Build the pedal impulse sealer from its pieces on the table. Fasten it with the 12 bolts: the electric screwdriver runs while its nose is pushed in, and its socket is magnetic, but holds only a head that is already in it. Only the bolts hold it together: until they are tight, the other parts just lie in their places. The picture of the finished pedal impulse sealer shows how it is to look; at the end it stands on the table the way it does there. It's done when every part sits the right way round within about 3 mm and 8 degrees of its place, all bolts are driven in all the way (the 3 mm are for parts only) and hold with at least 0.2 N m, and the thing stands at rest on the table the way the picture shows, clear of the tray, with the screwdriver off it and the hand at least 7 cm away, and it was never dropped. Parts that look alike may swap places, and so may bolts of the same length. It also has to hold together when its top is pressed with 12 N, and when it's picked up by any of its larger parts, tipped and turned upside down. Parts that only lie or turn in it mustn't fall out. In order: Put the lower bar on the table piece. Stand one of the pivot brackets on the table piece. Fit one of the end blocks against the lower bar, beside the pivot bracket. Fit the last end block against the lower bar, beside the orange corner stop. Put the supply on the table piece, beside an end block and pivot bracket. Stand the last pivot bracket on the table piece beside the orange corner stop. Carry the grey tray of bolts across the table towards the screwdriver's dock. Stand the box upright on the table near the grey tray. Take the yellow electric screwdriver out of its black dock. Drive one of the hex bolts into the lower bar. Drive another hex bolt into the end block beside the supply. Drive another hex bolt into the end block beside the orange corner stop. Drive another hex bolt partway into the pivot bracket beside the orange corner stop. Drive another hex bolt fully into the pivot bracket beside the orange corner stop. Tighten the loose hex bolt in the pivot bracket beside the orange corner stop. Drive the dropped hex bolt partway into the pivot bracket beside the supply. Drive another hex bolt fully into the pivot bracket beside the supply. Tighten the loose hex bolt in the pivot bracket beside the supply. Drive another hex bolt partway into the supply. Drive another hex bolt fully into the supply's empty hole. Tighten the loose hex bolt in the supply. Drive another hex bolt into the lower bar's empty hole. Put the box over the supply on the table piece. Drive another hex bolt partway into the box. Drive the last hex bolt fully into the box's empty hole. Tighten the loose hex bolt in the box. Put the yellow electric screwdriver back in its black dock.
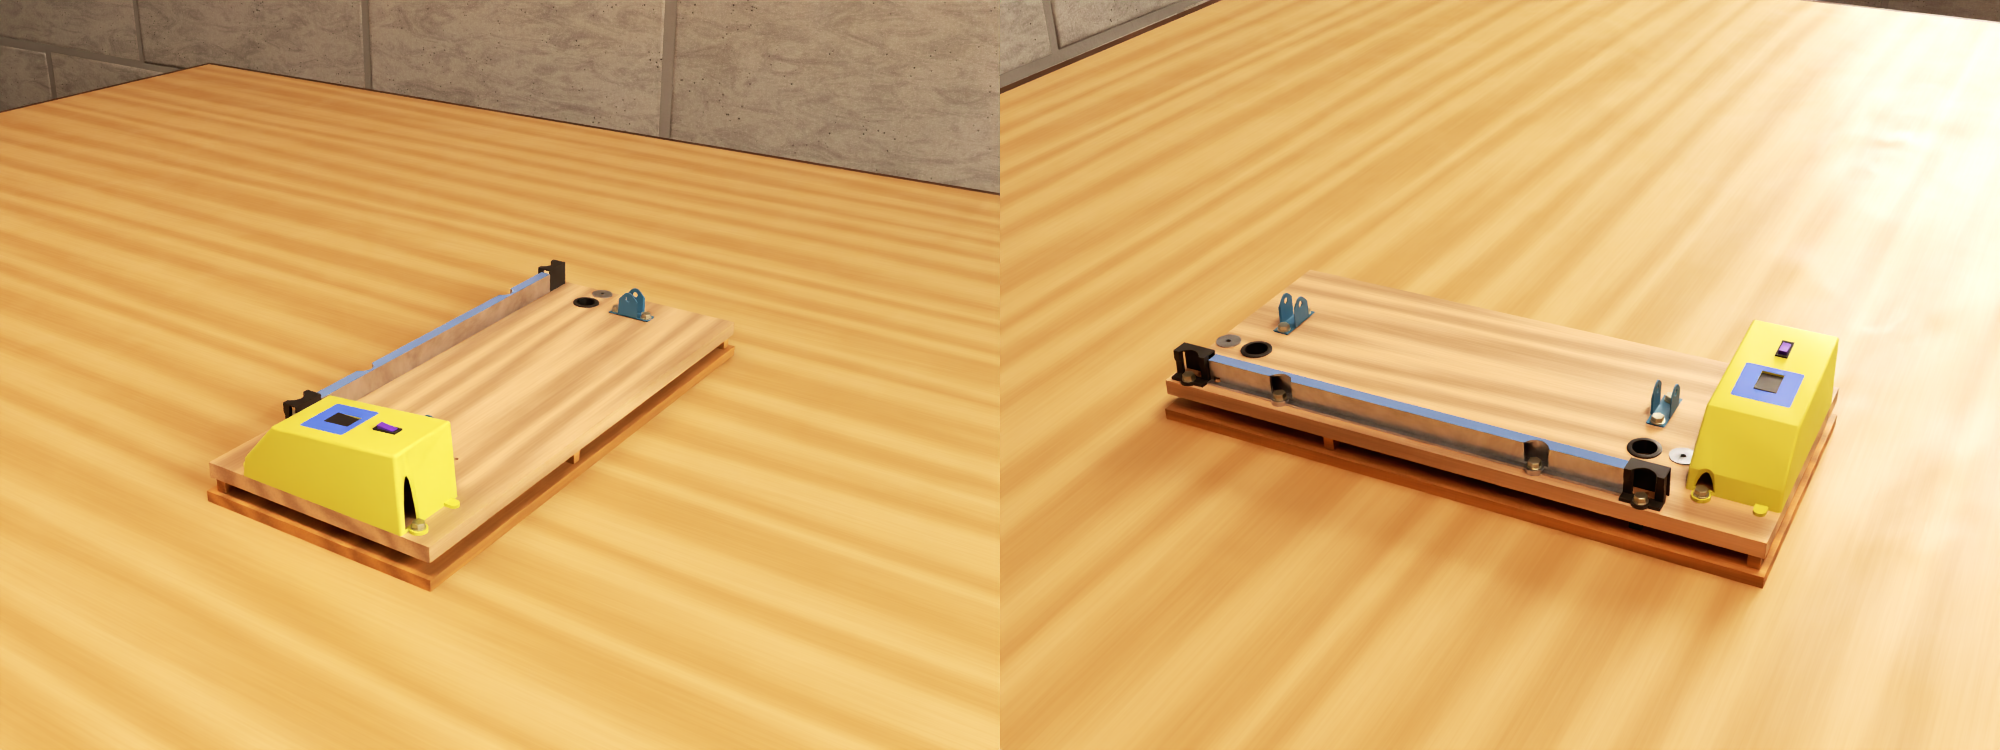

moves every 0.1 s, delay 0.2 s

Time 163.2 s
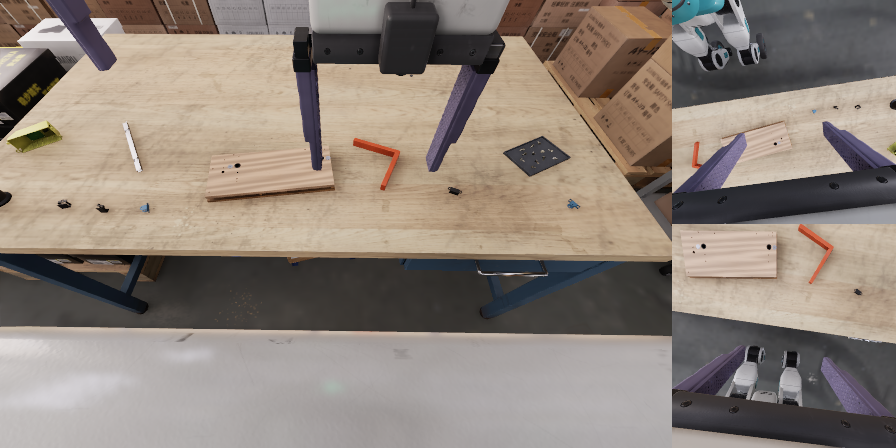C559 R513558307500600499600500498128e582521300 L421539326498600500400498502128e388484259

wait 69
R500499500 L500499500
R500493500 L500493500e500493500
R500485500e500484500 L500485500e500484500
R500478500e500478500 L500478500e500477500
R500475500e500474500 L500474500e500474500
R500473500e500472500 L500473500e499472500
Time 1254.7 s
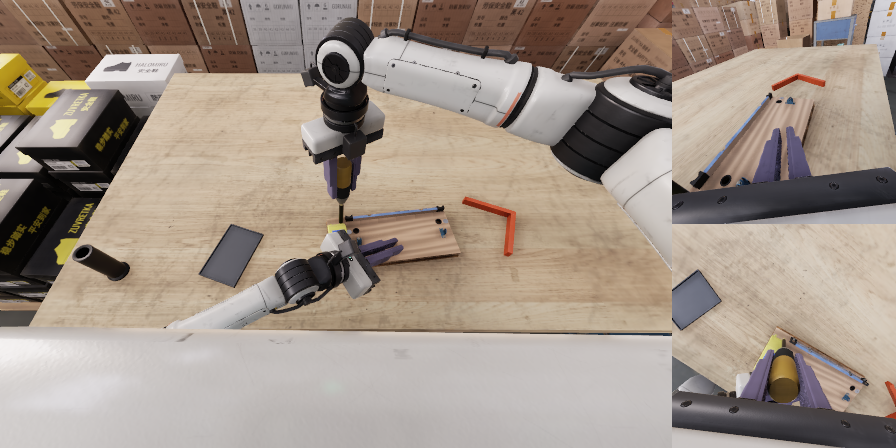C559 R505608336500600499588500548034e572544302 L536637317579543544549500413010e420604249

R500499502
R498499502
R497499500
R498498498
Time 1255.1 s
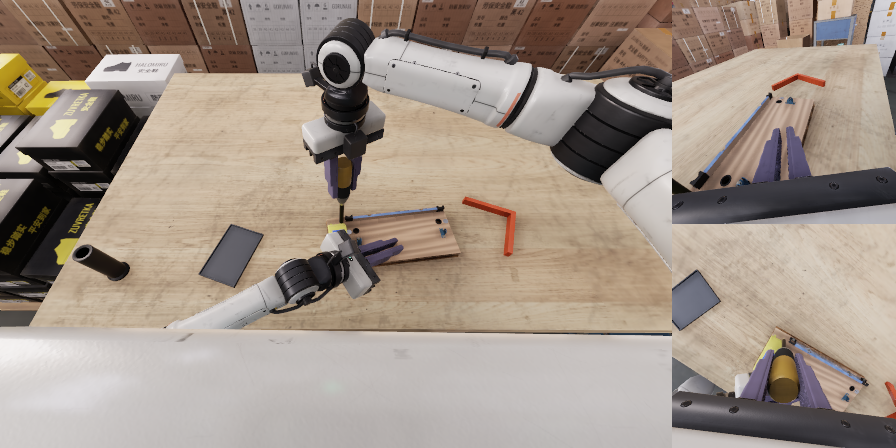C559 R505608337500600499588500548034e572544302 L536637318579543544549500413010e420604249

R500498497
R502499498
R502500500
R501501502
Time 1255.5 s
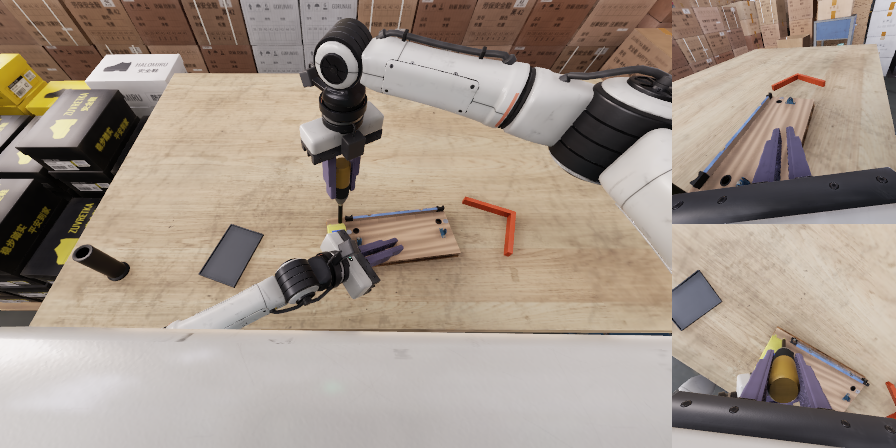C559 R504608336500600500588500548034e571544302 L536637317579543544549500413010e420604249

hold
hold
hold
hold
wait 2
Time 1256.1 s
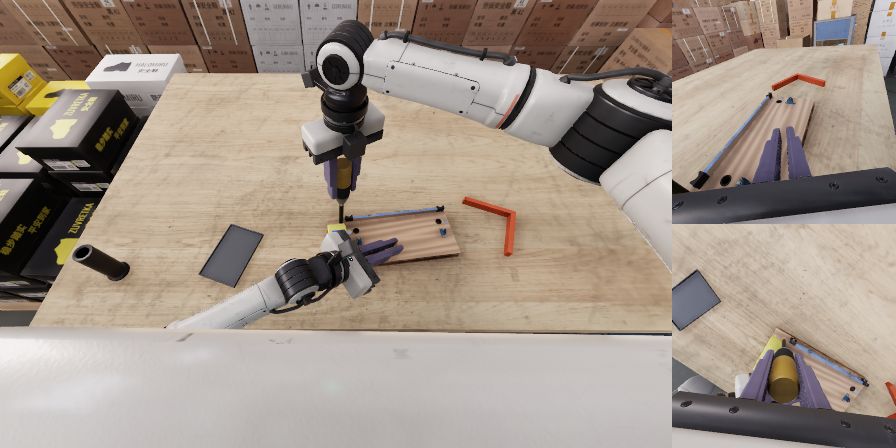C559 R505609337500600499588500548034e571545302 L536637317579543544549500413010e420604249

R500500500
R500501500
R500501499
R500500498
R501500499
R501500501
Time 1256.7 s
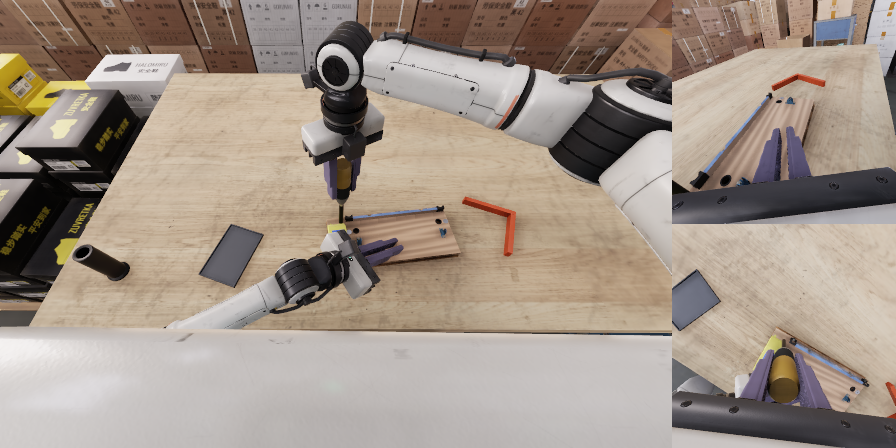C559 R505609337500600500588500548034e571545302 L536637318579543544549500413010e420604249

R500500502
R499500502
R498500500
R498500499
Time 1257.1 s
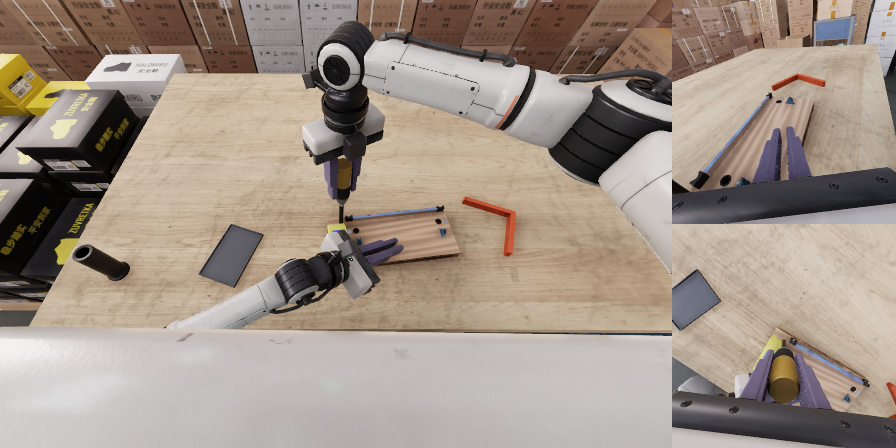C559 R505609337500600499588501548034e571545302 L536637318579543544549500413010e420604249

R499500498
R501500498
R501500499
R500500501
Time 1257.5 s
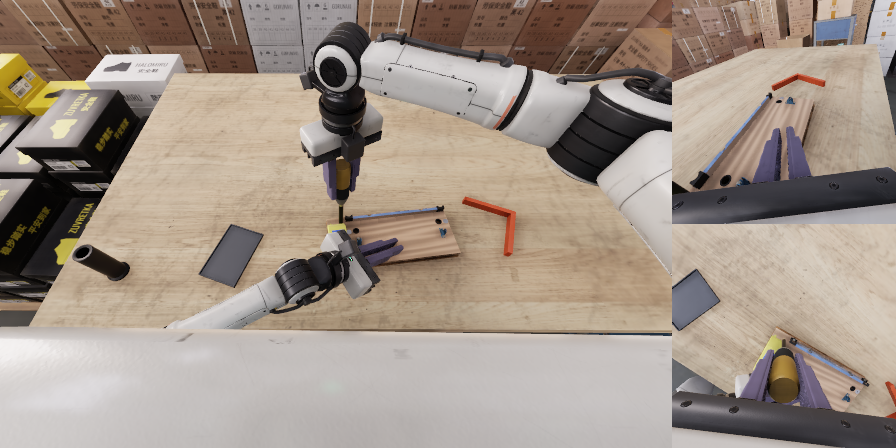C559 R504609336501600500588499548034e571545302 L536637318579543544549500413010e420604249

hold
hold
hold
hold
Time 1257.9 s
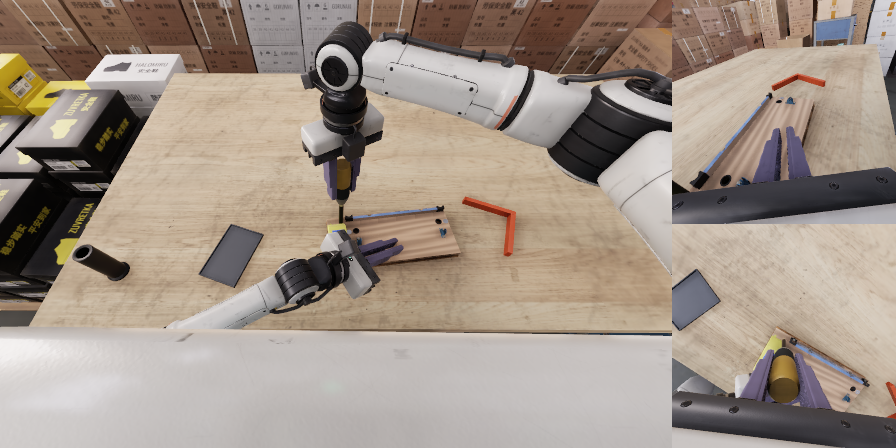C559 R505609337500600499588500548034e571545302 L536637318579543544549500413010e420604249

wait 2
R500502500
R500505500
hold
R500504500
R500504500
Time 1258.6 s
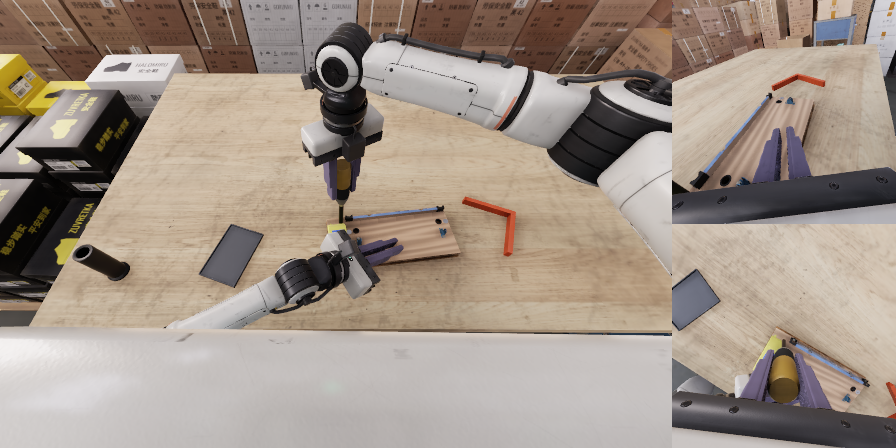C559 R505610337500600499588500548034e571545302 L536637318579543544549500413010e420604249

hold
R500504500
hold
hold
